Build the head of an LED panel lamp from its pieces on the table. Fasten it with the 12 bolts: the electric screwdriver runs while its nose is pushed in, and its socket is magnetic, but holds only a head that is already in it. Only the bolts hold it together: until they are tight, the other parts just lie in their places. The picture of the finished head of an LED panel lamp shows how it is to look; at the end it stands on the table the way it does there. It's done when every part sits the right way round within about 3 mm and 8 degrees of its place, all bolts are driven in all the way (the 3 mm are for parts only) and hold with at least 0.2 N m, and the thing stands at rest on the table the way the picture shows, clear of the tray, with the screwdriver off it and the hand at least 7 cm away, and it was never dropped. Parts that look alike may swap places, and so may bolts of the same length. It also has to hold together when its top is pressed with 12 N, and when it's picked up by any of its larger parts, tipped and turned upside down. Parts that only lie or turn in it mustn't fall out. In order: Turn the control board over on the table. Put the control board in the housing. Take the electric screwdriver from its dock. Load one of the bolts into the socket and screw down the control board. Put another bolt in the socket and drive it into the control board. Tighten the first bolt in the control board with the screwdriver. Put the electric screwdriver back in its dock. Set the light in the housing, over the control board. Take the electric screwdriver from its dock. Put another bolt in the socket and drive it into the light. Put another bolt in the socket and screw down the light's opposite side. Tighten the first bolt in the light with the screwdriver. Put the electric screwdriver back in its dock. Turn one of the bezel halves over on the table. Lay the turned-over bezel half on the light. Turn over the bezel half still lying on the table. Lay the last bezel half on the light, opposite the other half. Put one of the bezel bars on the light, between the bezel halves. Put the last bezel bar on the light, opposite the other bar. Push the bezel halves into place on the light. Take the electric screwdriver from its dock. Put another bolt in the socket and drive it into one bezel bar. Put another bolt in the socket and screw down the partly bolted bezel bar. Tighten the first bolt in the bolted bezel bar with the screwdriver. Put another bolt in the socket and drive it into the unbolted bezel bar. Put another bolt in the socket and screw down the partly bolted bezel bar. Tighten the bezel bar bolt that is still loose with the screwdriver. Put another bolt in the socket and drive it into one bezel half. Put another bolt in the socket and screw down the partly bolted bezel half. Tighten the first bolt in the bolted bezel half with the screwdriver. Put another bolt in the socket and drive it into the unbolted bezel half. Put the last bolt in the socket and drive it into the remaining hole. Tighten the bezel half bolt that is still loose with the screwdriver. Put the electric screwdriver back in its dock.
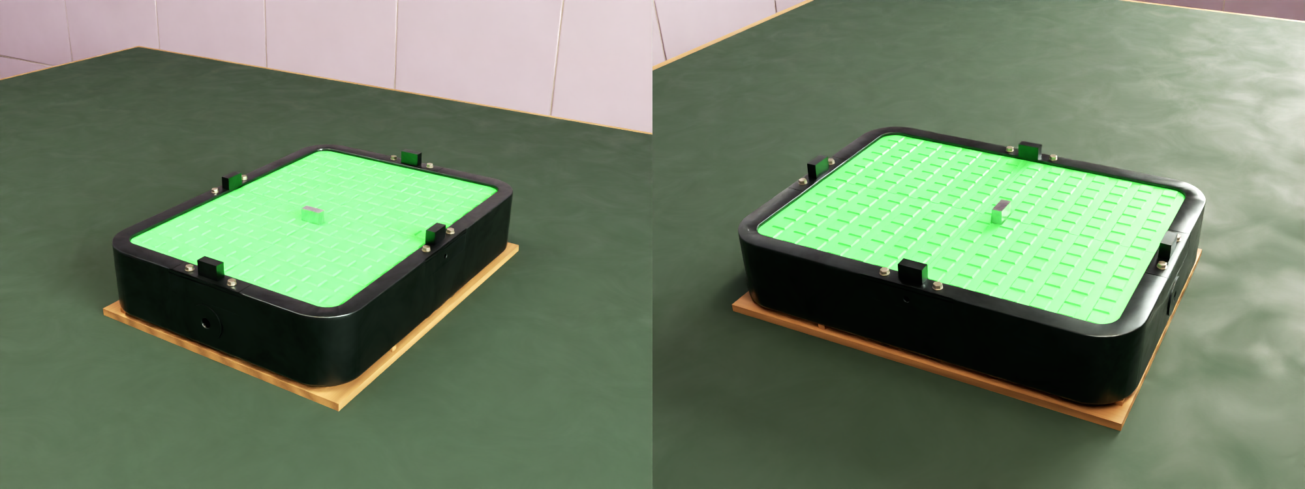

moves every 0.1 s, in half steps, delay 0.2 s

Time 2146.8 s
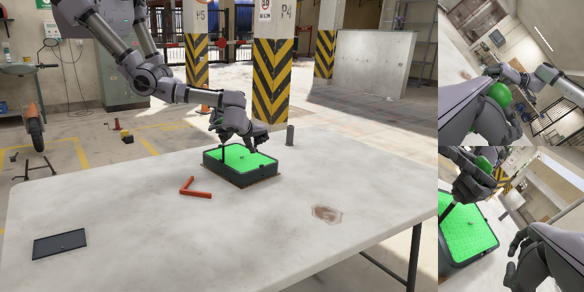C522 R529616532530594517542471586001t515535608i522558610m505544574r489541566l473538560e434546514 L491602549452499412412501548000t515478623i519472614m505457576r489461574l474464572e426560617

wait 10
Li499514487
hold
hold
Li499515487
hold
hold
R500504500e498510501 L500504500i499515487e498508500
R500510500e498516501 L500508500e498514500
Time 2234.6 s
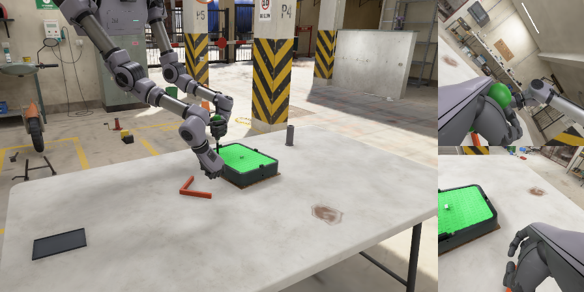C522 R485638526477587544591535477001t516535608i522558610m505544574r489540566l473538559e412548544 L480601559430500429429501570000t515478623i519472614m505457576r489461574l474464572e437560643

hold
hold
hold
hold
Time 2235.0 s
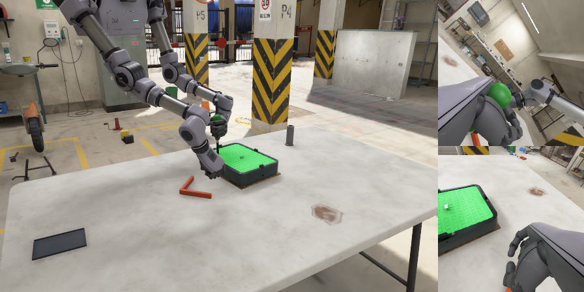C522 R485638526477587544591535477001t516535608i522558610m505544574r489540566l473538559e412548544 L480601559430500429429501570000t515478623i519472615m505457576r489461574l474464572e437560643

hold
hold
hold
hold
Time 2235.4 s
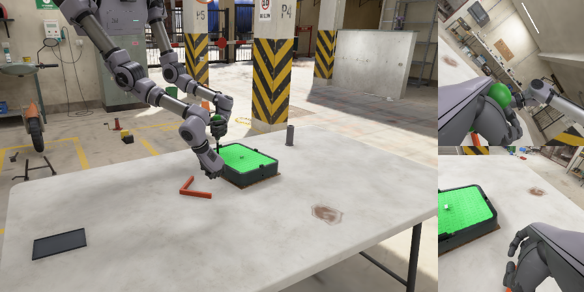C522 R485638526477587544591535477001t516535608i522558610m505544574r489540566l473538559e412548544 L480601559430500429429501570000t515478623i519472614m505457576r489461574l474464572e437560643

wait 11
B500502498
B500504496
B500504496
hold
hold
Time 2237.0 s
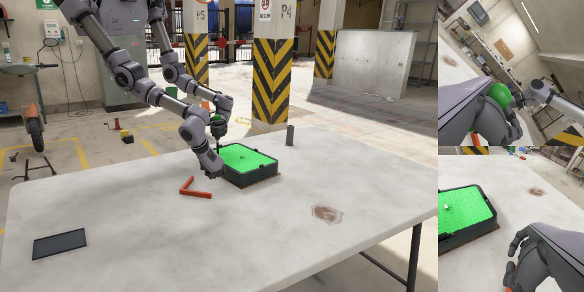C522 R485638526478587544591535477001t516535608i522558610m505544574r489540566l473538559e412548544 L480601560429500430430501571000t515479623i519472614m505457576r489461574l474464572e438560644

hold
hold
R502500500
hold
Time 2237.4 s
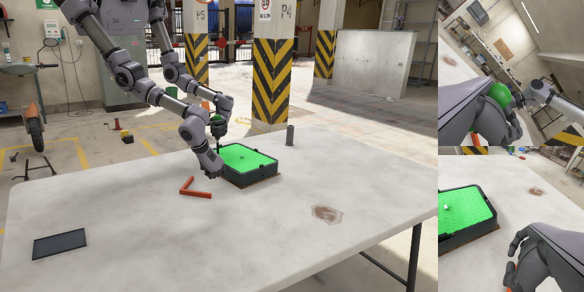C522 R485638526478587544591535476001t516535608i522558610m505544574r489540566l473538559e412548544 L480601560429500430430501571000t515479623i519472614m505457576r489461574l474464572e438560644

hold
hold
hold
hold
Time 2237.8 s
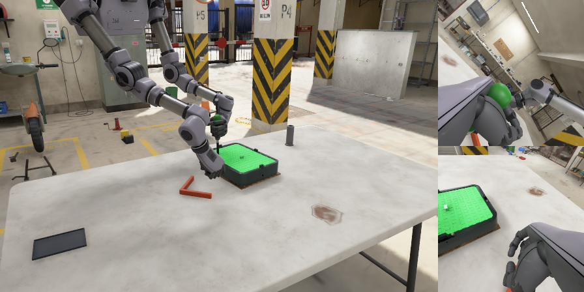C522 R485638526478587544591535476001t516535608i522558610m505544574r489540566l473538559e412548544 L480601560429500430430501571000t515479623i519472614m505457576r489461574l474464572e438560644

hold
hold
hold
hold
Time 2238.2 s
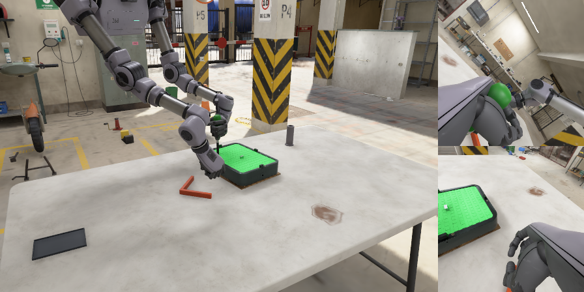C522 R485638526478587544591535476001t516535608i522558610m505544574r489540566l473538559e412548544 L480601560429500430430501571000t515479623i519472614m505457576r489461574l474464572e438560644

hold
hold
hold
hold
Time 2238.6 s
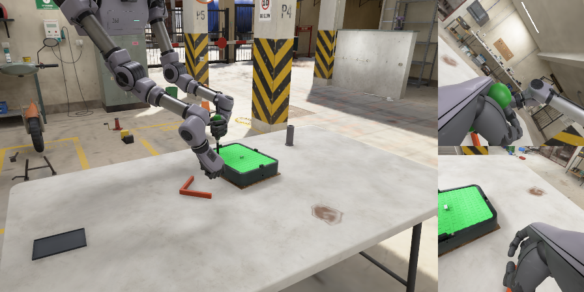C522 R485638526478587544591535476001t516535608i522558610m505544574r489540566l473538559e412548544 L480601560429500430430501571000t515479623i519472614m505457576r489461574l474464572e438560644

hold
hold
hold
hold
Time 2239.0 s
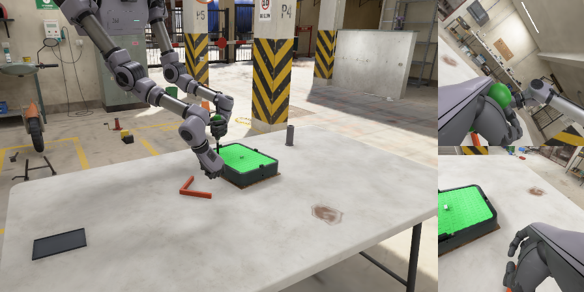C522 R485638526478587544591535476001t516535608i522558610m505544574r489540566l473538559e412548544 L480601560429500430430501571000t515479623i519472614m505457576r489461574l474464572e438560644

hold
hold
hold
hold
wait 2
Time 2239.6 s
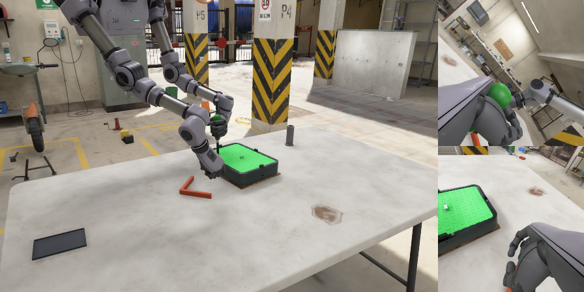C522 R485638526478587544591535476001t516535608i522558610m505544574r489540566l473538559e412548544 L480601560429500430430501571000t515479623i519472614m505457576r489461574l474464572e438560644

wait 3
R500502500 L500502500
R500504500e500504500 L500504500e500506500
hold
R500502500
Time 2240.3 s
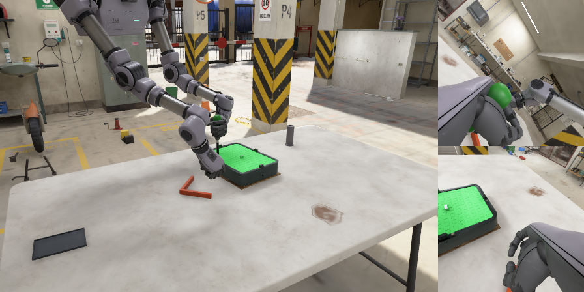C522 R485638526478587544591535476001t516535608i522558610m505544574r489540566l473538559e412548544 L480602560429500430430501571000t515479623i519472614m505457576r489461574l474464572e438560644

hold
R502500500
hold
hold
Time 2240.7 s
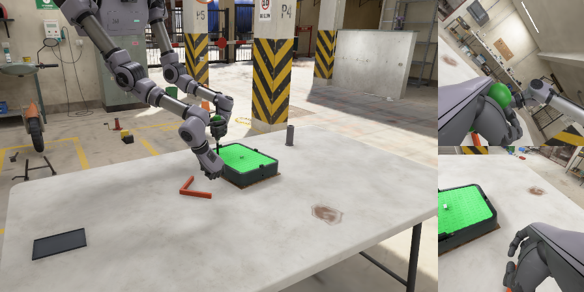C522 R485638526478587544591535476001t516535608i522558610m505544574r489540566l473538559e412548544 L480602559429500430430501571000t515479623i519472614m505457576r489461574l474464572e438560644

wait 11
R500496500 L502498500i499515487
R500494500 L502496500
Li499514487
L502496500
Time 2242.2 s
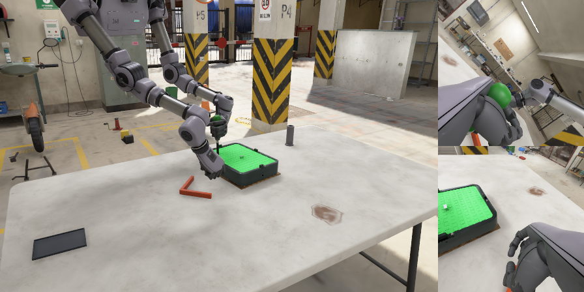C522 R485638526477587544591535476001t516535608i522558610m505544574r489540566l473538559e412549545 L480602560429500430430501571000t515478623i519472614m505457576r489461574l474464572e438560644

hold
Li499515487
hold
hold
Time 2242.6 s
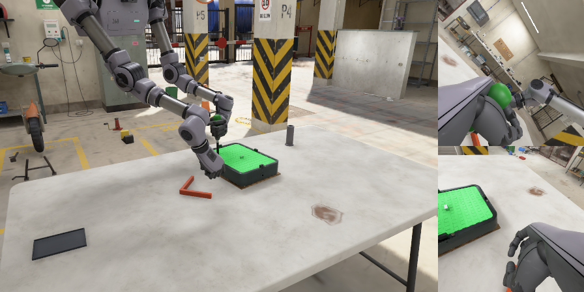C522 R485638526478587544591535476001t516535608i522558610m505544574r489540566l473538559e412549545 L480601560429500430430501571000t515478623i519472614m505457576r489461574l474464572e437560644

hold
hold
hold
hold
